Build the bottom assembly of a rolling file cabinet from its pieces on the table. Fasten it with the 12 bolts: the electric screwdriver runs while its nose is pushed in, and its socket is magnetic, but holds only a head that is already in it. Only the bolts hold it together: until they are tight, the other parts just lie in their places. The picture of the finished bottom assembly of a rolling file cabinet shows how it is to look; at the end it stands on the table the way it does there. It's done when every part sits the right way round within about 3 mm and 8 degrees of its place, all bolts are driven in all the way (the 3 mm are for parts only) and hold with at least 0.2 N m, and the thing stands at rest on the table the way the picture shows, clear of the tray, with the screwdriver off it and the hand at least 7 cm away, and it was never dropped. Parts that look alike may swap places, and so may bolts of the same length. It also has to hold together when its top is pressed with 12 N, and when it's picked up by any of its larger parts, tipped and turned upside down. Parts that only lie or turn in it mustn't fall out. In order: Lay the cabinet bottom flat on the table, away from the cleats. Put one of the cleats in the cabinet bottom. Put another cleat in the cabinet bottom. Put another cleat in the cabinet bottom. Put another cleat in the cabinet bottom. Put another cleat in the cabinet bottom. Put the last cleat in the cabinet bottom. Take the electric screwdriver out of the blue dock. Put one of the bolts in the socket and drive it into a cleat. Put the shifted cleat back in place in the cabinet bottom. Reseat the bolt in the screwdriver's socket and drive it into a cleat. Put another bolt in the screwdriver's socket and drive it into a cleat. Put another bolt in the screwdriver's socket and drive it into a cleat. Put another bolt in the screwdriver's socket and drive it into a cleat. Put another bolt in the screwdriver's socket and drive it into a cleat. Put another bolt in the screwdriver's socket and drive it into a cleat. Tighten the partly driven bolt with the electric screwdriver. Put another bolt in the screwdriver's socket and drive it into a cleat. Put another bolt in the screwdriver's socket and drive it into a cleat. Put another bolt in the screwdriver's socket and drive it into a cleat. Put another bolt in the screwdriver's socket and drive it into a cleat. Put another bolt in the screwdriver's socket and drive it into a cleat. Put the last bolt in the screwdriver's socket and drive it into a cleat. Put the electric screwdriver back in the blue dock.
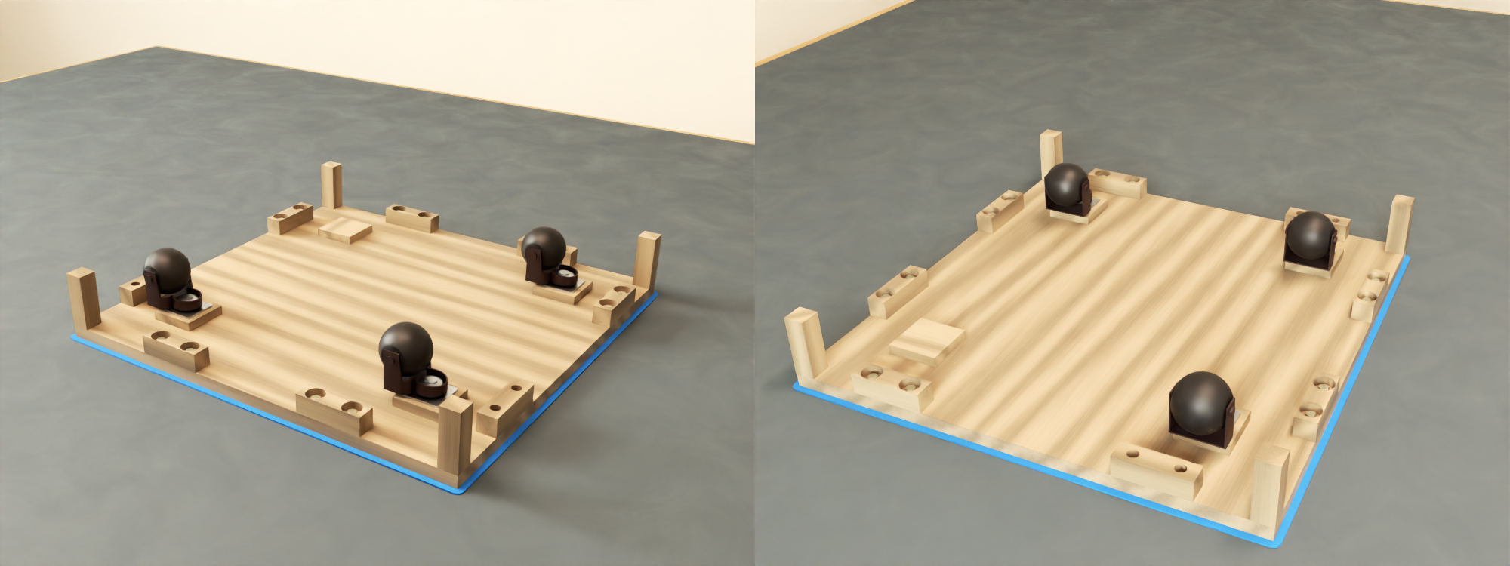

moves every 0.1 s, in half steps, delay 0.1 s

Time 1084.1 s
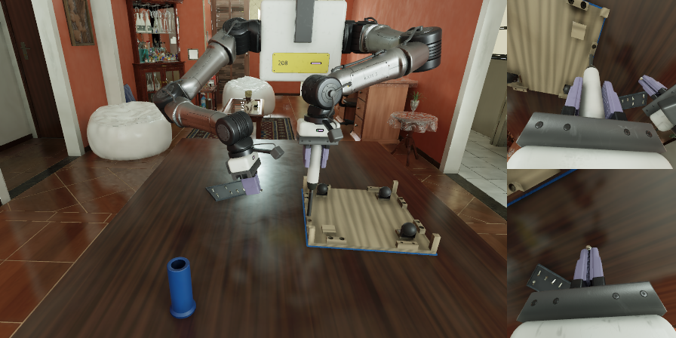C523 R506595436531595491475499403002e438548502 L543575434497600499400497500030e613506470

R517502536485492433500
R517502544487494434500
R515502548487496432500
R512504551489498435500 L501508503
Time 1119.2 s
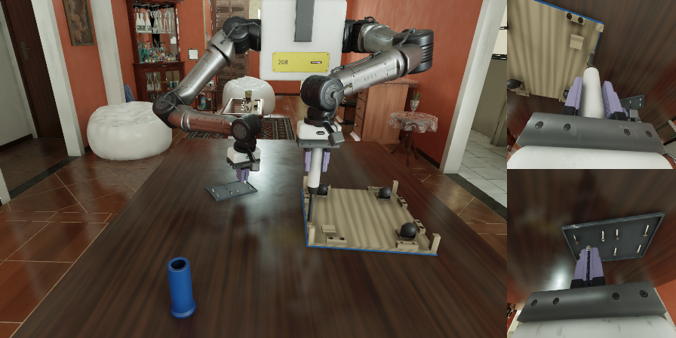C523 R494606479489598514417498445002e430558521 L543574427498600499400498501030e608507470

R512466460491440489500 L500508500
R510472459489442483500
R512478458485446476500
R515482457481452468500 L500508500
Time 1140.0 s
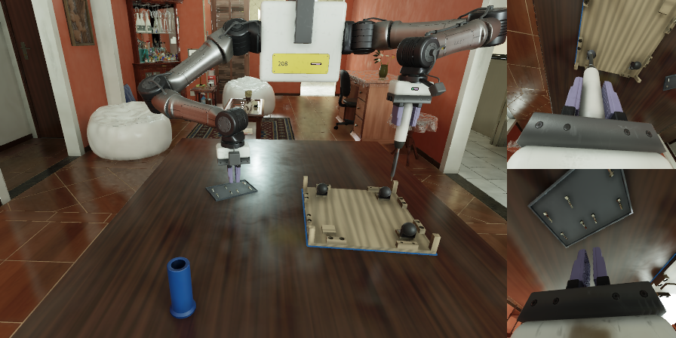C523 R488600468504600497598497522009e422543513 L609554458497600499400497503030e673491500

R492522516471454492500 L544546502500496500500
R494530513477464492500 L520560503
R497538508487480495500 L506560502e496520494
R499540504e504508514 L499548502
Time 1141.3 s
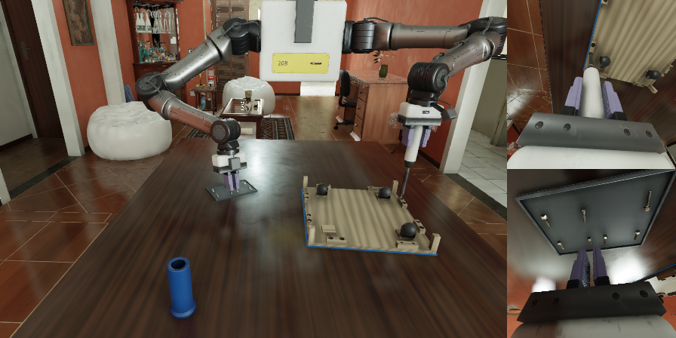C523 R486610471513597480586499551009e416543522 L617569459497600499400497501030e678497506

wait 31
R500504500 L500500500
R502514501 L497506501
R502520501 L497508501
R502518501500498500500
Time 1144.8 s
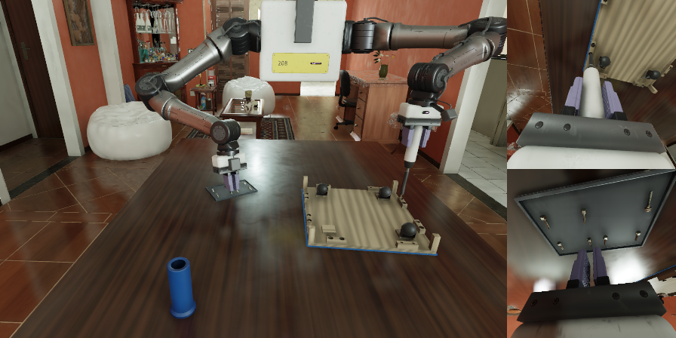C523 R486611471513597480586499551009e416544522 L617569459497600499400497501030e678498506

R500512500
R501510498
R503508499
R503504499
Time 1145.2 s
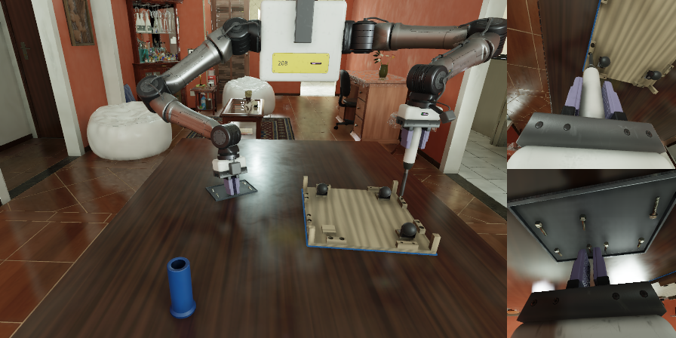C523 R486614471514597480586499552009e417545522 L616570459497600499400497501030e678498506

hold
R501500498500500500491
hold
hold
R500500500
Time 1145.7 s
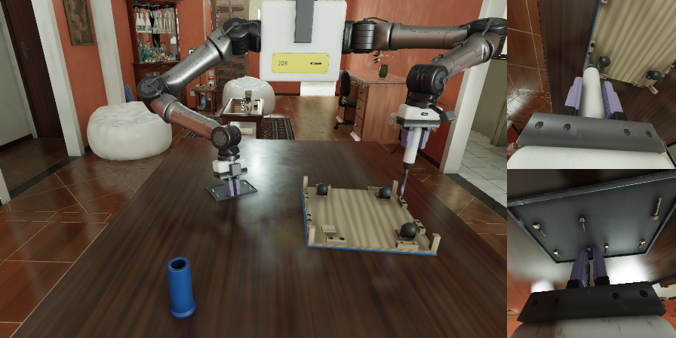C523 R487614471514597480586499552007e417545522 L616570459497600499400497501030e678498506

hold
hold
hold
hold
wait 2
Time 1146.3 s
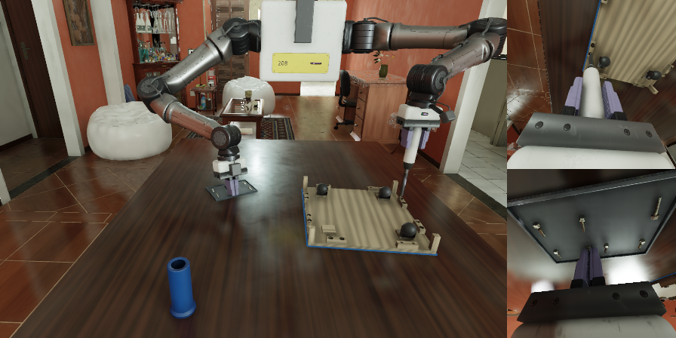C523 R487614471514597480586499552002e417545522 L617570459497600499400497501030e678498506

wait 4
L504500501
hold
L504502501
hold
L500502500
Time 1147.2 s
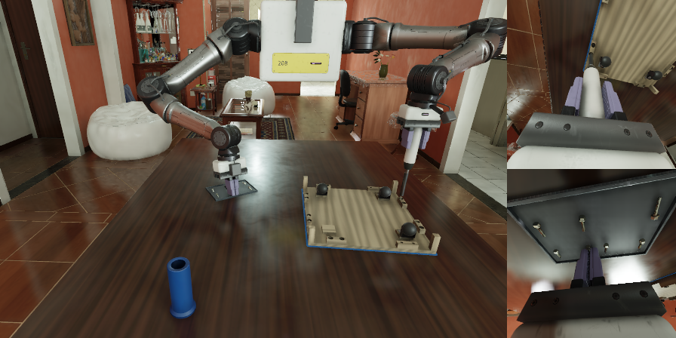C523 R487614471514597480586499552002e417545522 L617570459497600499400497501030e678498506

L500502500
L500502500
L500502500
L501502498
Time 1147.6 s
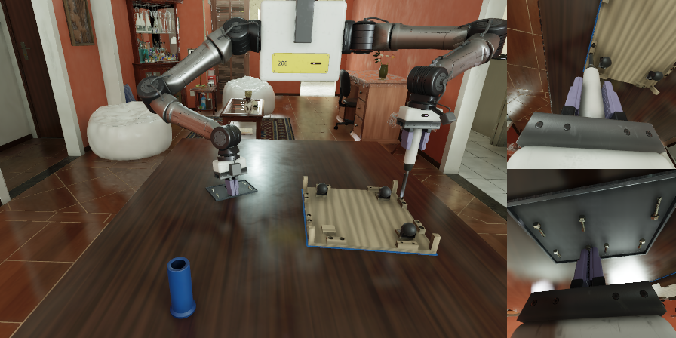C523 R487614471514597480586499552002e417545522 L617571459497600498400497501030e678498506

L501502498
hold
hold
hold
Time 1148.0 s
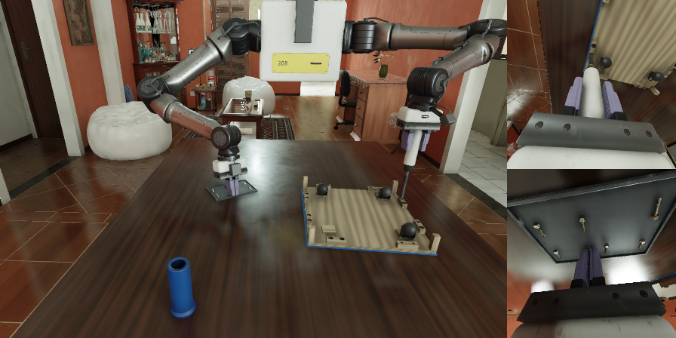C523 R487614471514597480586499552002e417545522 L617572459497600499400497501030e678499506

L500498500
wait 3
R500498500
R503486499 L500500500
R503474499 L500502500
R501468498 L500502500
R498472499 L499502502
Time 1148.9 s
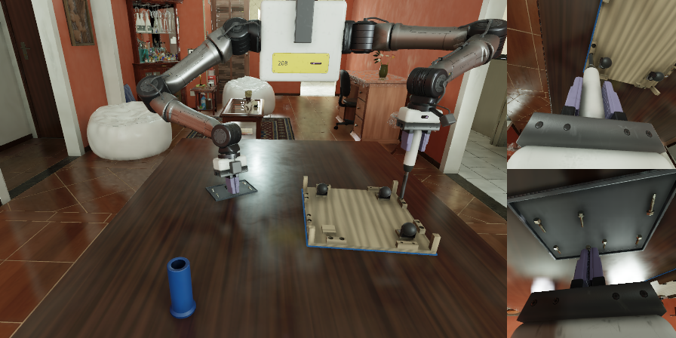C523 R487612471514597480586499552002e417544522 L617572459497600499400497501030e678499506

R500484500 L499502502
L502502501
R502500501
hold
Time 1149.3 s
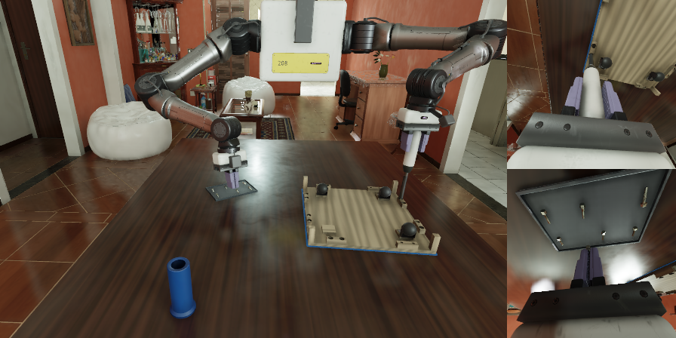C523 R487608471514597480586499552002e416543522 L617573459497600499400497501030e678499506

L500502500
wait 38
L500504500
L502506501
L502508501
L502510501
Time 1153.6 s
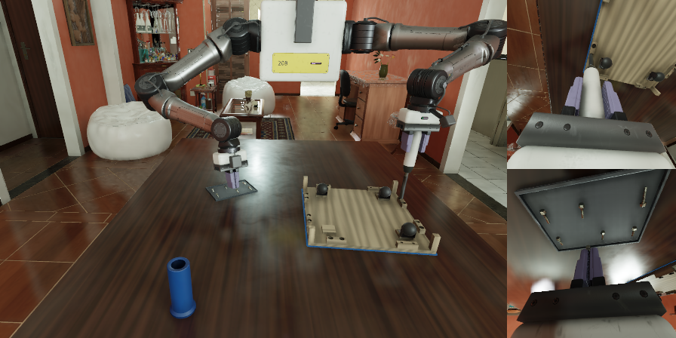C523 R487608471514597480586499552002e416543522 L617573459497600499400497501030e678499506

hold
L500508500
hold
hold
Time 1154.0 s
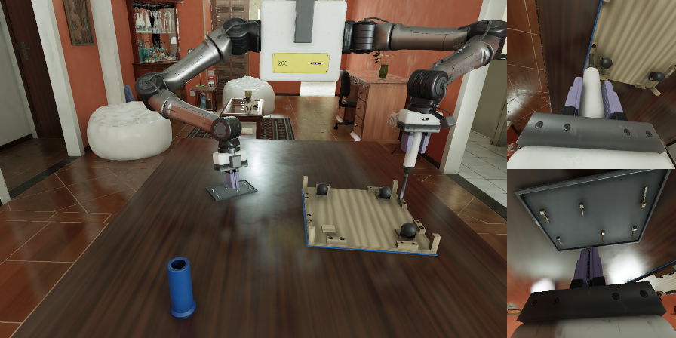C523 R487608471514597480586499552002e416543522 L617573459496600499400496501030e678500506

hold
hold
hold
L501508503
